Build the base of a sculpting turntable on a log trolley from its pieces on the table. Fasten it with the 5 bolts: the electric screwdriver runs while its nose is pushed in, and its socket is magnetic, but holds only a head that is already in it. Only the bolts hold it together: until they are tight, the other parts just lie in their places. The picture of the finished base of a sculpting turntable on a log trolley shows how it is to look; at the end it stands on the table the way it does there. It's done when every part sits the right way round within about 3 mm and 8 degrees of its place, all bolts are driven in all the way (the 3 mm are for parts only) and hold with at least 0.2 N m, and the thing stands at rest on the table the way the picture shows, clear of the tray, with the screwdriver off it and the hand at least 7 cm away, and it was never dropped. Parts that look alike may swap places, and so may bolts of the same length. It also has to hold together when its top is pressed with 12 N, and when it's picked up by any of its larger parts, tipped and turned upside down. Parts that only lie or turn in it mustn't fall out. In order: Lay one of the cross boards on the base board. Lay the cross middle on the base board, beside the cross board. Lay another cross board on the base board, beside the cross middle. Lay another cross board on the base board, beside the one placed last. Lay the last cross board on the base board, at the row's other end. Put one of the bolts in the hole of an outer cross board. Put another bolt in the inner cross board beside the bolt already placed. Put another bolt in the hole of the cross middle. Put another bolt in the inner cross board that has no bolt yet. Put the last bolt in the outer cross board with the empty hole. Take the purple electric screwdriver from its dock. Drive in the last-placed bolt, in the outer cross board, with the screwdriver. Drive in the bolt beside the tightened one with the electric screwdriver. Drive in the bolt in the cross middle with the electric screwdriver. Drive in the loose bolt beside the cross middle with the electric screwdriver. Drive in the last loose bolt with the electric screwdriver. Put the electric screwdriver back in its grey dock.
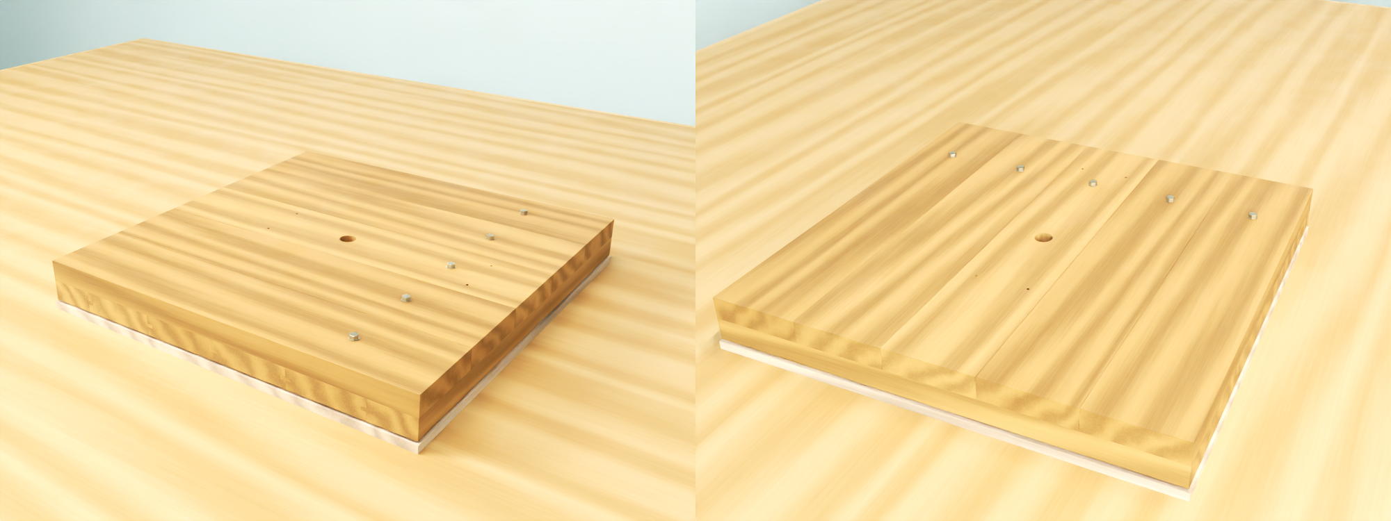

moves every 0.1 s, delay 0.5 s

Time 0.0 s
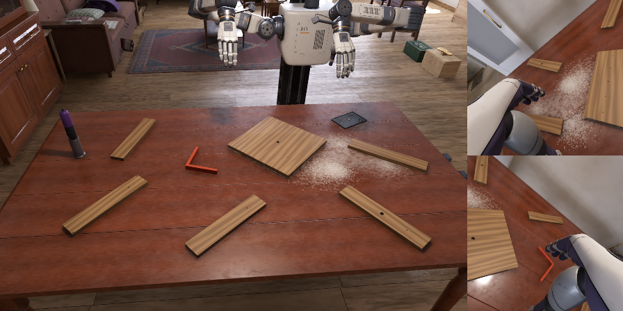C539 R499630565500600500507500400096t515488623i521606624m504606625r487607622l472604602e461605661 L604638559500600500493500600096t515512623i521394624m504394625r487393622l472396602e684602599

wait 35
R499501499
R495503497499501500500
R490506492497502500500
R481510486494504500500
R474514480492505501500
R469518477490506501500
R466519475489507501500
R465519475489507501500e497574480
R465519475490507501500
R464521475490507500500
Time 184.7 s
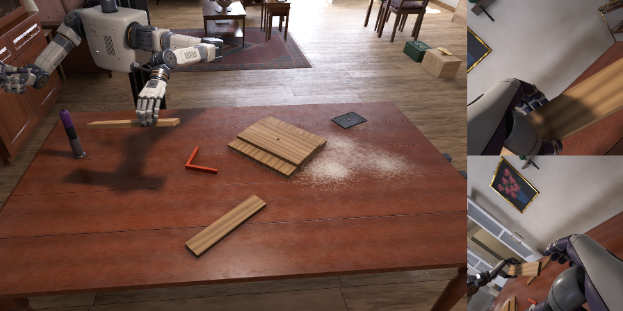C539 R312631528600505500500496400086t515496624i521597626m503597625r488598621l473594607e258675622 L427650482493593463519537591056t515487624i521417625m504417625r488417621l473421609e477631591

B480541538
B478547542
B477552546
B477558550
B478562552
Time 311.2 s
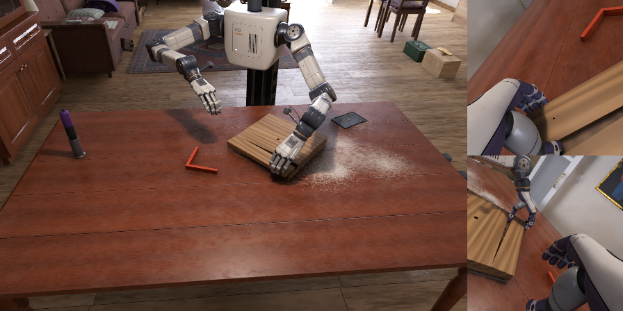C539 R479677544522593472554464424066t515507625i521587626m504587626r487587621l472590609e408649643 L544706490486598511572502569055t515488624i521418625m503418626r488418622l473421609e601676573

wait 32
Ll500502501
hold
L500500500
L500500500500500500500t500474495i500514498m501507499r500503500
L499500500t500492500i500504500m500502500r500501500l500501500
Lt500501500i500499500m500499500r500499500l500498500
L499499499t500503500i500496500m500497500r500496500l500496500
L499499499502500499500t500505500i500495500m500494500r500494500l500494500
L498498498506500495500t500506500i500493500m500493500r500495500l500492500
L497496497510500491500t500503500i500498500m500498500r500498500l500495500
L496493496512500488500t499500500i500501500l500498500
L497493497512500488500l499498500
L500494499510499490500
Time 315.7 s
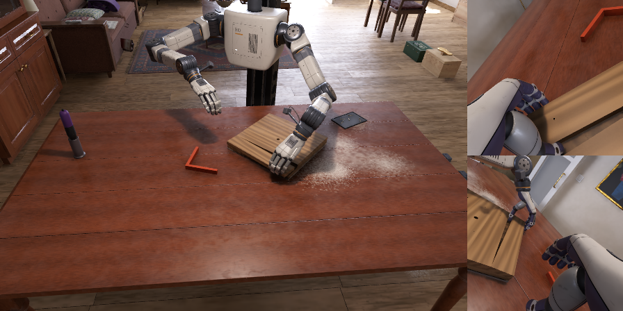C539 R479677544522593472554464424066t515507625i521587626m504587626r487587621l472590609e408649643 L544706490486598511572502569062t515492624i521415625m504415626r488415622l473418609e601676573

L504496501507498493500t500499500
L507498503503497496500
L508500505501496499500
L507500506500496500500m500501499
L505500505500497500500
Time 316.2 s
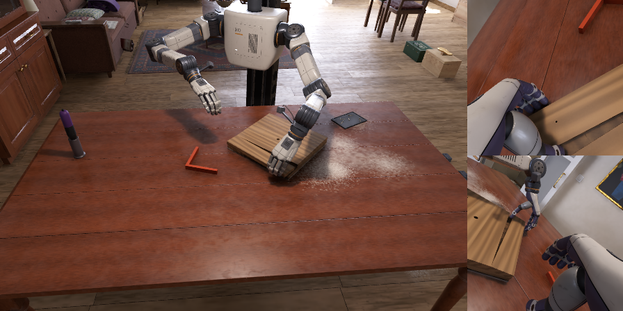C539 R479677544522593472554464424066t515507625i521587626m504587626r487587621l472590609e408649643 L543704490502596528571479568068t515495625i521412626m504412626r488412622l473411609e591668566

L504500504500498500500
L505501504500498500500
L504500503500498500500
L503500502500498500500
L502500501
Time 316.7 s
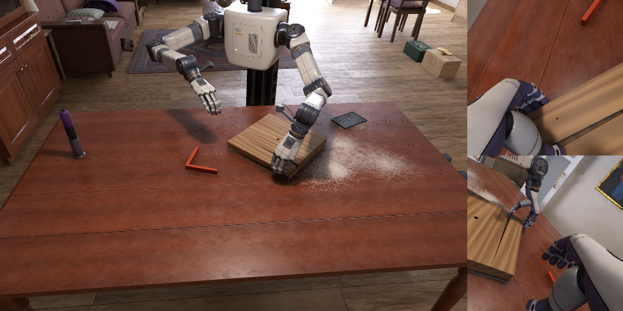C539 R479677544522593472554464424066t515507625i521587626m504587626r487587621l472590609e408649643 L546703492504595532566473570067t515494625i521412626m504412625r488412622l473412609e591666565

L501500501
hold
Li500501500m501501501r500501500
Lm501502501
hold
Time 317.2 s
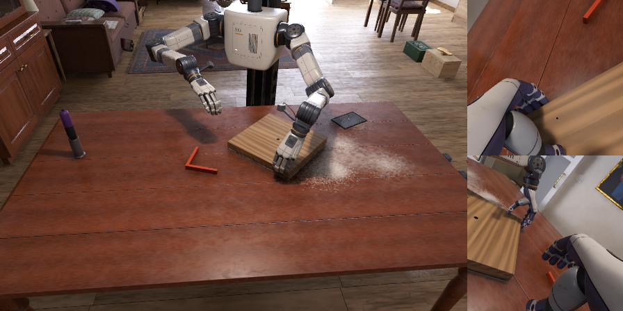C539 R479677544522593472554464424066t515507625i521587626m504587626r487587621l472590609e408649643 L548703493503595532563473573067t515494625i521412626m504412625r488412622l473412609e594668567

hold
hold
Li500502500r500501499
Lm500503500r500502499
Lm499503499
hold
hold
Lr500501501
Lm500503500
hold
hold
hold
hold
Lm500504500
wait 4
Lm501504499
hold
hold
hold
Lr500501499
Lm500504500
hold
Lm499504500r500501500
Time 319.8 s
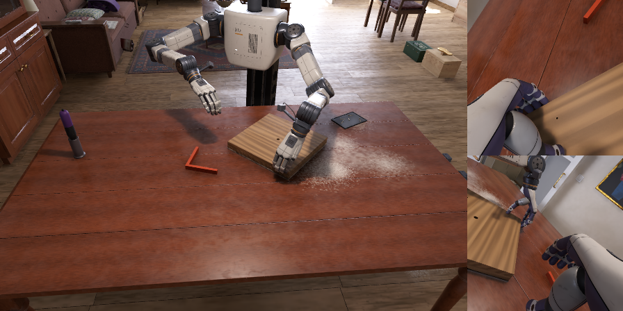C539 R479677544522593472554464424066t515507625i521587626m504587626r487587621l472590609e408649643 L548703493503595532563473573066t515494625i521413625m505413625r487412621l473411609e595668567

hold
hold
Lr500501501
hold
Li499502500
Li499502499
hold
hold
hold
Li500501501
hold
Li501501501
Lm501503500
hold
Lr500500499
hold
hold
hold
Lr500500501
Lm499504500
hold
hold
Li500502499m500504499
hold
hold
hold
Li500501501
hold
Lm500504500
hold
Li499501500
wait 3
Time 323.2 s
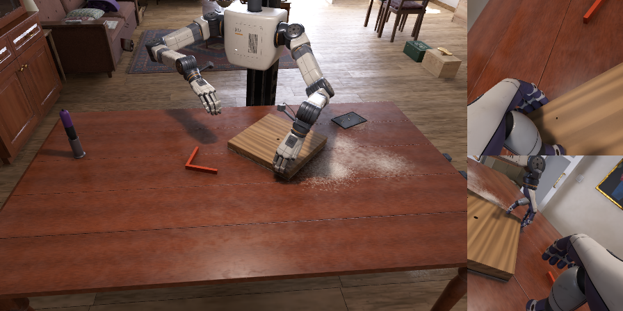C539 R479677544522593472554464424066t515507625i521587626m504587626r487587621l472590609e408649643 L548703493503595532563473573066t515494625i520413625m504413625r487412622l473411609e595668567

hold
Li500501500
hold
Li501501500
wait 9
Li499502500
hold
hold
Lm501504500
hold
Li500501500
Lm500504500
hold
hold
Li501502500
hold
hold
Li500501500m499504500
L500499500
L499496499
L499490500m500504499
L501482502500499500500
L507475507499497500500i500499500m500501500
L515470515498496500500m500497500
L524469525498495499500
L530472532498494499500
L534477536498493500500m500499500e549500524
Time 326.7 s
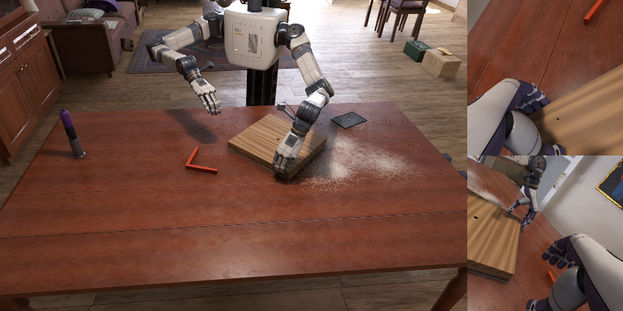C539 R479677544522593472554464424066t515507625i521587626m504587626r487587621l472590609e408649643 L548701493503595532563473573065t515494625i521414625m504415625r487412622l473411609e594667566

L536483539498493500500
L537487539498493500500
L537490539498493499500
L536492539498493499500
L534495537498494500500e544486540
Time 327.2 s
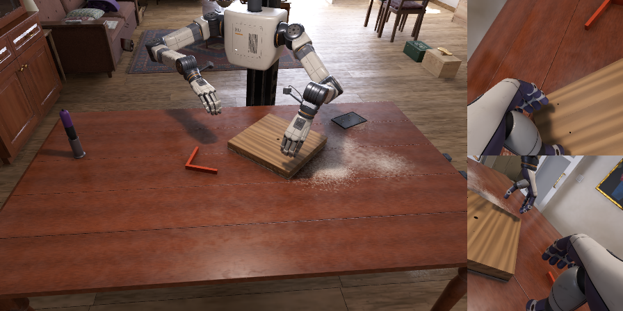C539 R479677544523593472554464424066t515507625i521587626m504587626r487587621l472590609e408649643 L556688501502596529558475578066t515494625i521413625m504413625r487412622l473411609e607667571

L532497535498494500500e535494540
L531498534498495500500
L531499534499495499500
L533500535499494499500
L536500537498493499500
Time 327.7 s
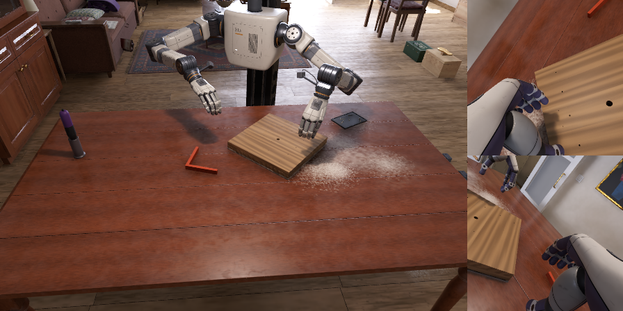C539 R479677544523593472554464424066t515507625i521587626m504587626r487587621l472590609e408649643 L574681520500597524547479585066t515494625i521413625m504413625r487412622l473411609e632664587

L539501540498493499500
L539503541498493499500e501526548
L539505541498493499500e505516553
L538506541498493499500e506509556
L538507541498493499500e504507559
